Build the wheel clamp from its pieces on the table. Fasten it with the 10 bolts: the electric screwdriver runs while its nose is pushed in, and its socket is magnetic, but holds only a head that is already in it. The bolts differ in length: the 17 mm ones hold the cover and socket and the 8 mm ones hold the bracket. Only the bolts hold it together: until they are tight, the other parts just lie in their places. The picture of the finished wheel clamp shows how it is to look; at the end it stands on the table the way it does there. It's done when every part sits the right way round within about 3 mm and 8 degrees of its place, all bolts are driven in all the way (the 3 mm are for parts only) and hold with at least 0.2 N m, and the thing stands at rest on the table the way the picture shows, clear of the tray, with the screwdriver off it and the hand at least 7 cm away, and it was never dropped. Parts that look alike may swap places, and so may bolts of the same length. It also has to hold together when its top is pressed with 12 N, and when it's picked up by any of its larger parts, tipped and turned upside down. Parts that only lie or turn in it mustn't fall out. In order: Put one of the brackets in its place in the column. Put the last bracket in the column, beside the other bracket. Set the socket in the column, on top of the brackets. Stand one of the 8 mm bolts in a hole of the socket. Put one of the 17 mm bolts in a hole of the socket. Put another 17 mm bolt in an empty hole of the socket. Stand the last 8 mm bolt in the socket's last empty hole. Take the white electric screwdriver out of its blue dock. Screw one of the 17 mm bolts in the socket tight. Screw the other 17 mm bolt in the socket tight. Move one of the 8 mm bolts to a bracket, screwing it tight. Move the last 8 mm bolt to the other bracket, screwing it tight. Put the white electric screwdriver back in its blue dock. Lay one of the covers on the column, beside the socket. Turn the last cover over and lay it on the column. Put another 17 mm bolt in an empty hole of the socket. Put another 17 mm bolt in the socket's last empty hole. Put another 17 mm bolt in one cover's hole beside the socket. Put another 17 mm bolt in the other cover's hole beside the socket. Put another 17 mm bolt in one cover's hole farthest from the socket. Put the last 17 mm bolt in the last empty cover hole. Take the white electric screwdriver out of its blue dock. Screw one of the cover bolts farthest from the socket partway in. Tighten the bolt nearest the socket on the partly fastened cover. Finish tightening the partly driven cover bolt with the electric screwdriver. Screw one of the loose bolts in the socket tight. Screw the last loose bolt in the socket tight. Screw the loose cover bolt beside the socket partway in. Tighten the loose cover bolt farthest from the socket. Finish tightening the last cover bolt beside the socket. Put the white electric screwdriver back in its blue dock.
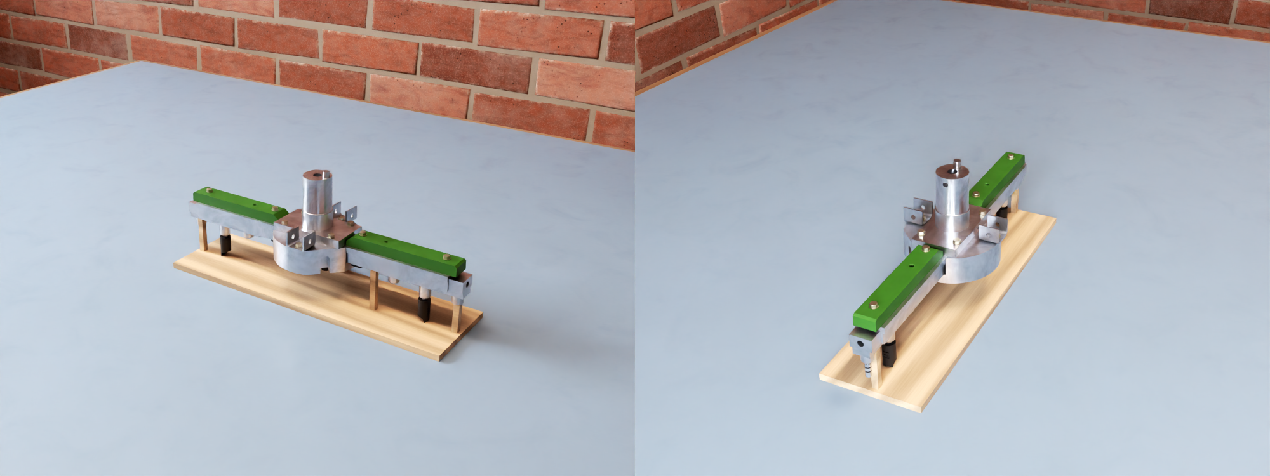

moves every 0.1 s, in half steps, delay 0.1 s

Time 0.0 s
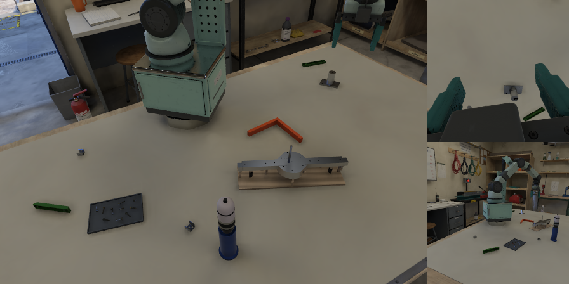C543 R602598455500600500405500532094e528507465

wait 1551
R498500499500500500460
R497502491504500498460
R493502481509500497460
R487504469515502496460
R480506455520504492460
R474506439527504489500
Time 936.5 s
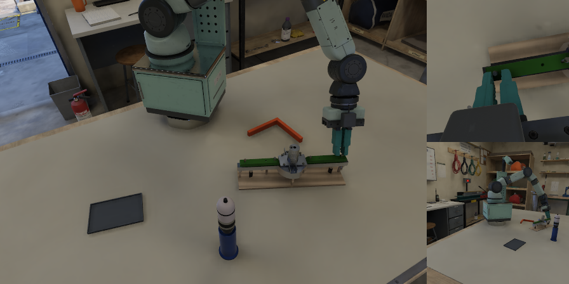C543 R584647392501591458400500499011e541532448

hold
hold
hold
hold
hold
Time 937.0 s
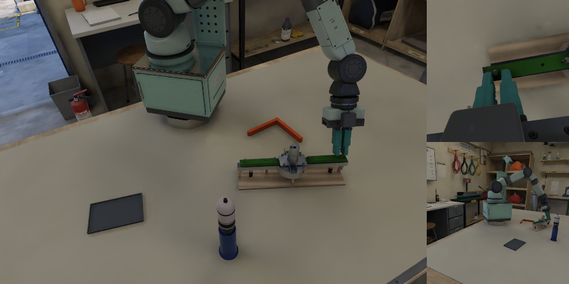C543 R584647392501591458400500499011e541532448

hold
hold
hold
hold
hold
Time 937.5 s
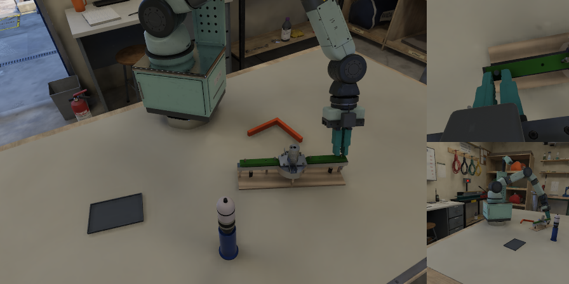C543 R584647392501591458400500499011e541532448

hold
hold
hold
hold
hold
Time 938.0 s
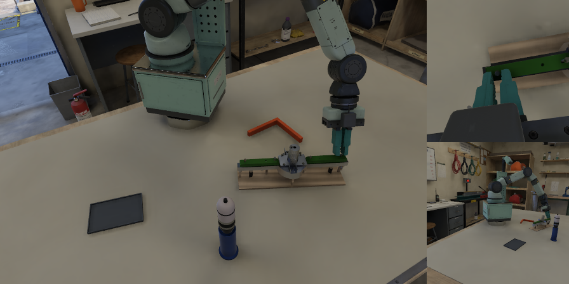C543 R584647392501591458400500499011e541532448

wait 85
R500496500
R500492500
R495484497500502500500
R487474491503504499540
R475466481504506501540
R465464469507508500539
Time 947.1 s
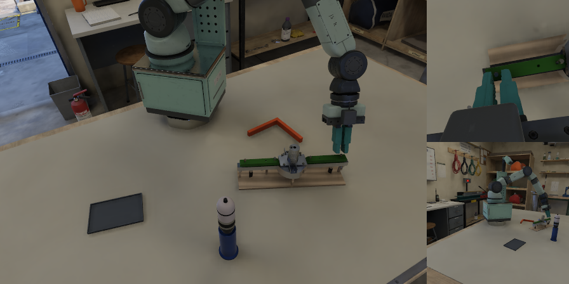C543 R583643391500591458400501501014e539529447

R452464456508510498500
R442464447510514499500
R434466441512516501500
R428466435513516499500
R427466437511516498500
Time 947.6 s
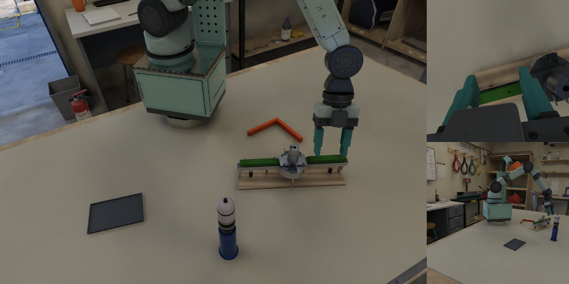C543 R569633378496594466401500512053e527520435

R424466437511516498500
R421466438512516496500
R422468440512516496500
R423470443511516498500e433490453
R425470447511516498500
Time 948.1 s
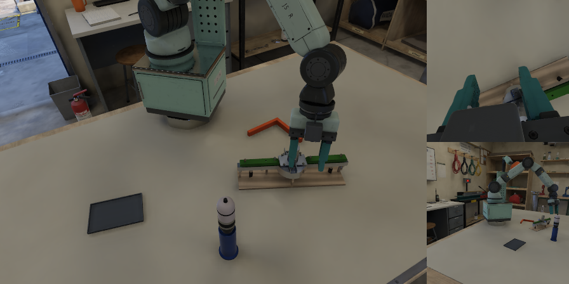C543 R548624361494597478404501527053e510514421

R424470449512516496500
R422470450511516495500
R420468451511516495500
R420468451511514495500
R417470451511514495500
